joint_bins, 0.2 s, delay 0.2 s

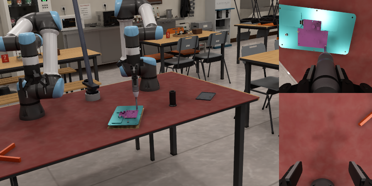R joints -27 -27 128 101 90 -28, 378 -437 986, 0 -1 -100, 0 -100 1, 81. L joints 25 4 107 111 90 -95, 456 88 966, 1 0 -100, -87 50 -1, 36. Camera 1955 -728 1427, -83 47 -30, 50 86 -6

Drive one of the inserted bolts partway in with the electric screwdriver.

128 128 128 128 128 128 241 128 127 129 128 128 128 79
